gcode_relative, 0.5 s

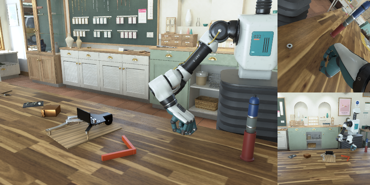R 389 -293 40, -3 -3 -100, 8 100 -3, 4, tips 18 32 107, 18 59 108, 7 44 64, -10 42 57, -21 41 52. Base. Camera 1310 -188 474, -92 -29 -27, -30 95 0

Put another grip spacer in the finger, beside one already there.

G91 G1 X6.2 Y-37.6 Z-0.5 A-7.3 B6.5 C-18.3 S0.0
